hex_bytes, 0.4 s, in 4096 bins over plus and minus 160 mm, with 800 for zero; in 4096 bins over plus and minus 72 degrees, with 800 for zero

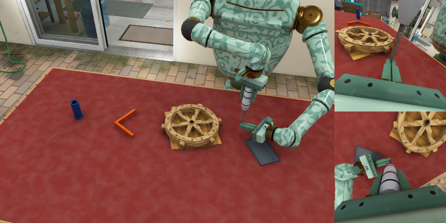R 334 769 915, 0 100 -1, -76 1 66, 37. L 342 930 907, -73 27 63, 65 -1 76, 2. Base. Camera 985, -1 68 73, 100 1 0

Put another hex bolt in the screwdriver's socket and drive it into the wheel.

7FE8077F180280481AC13800800800800800800FF5800800800
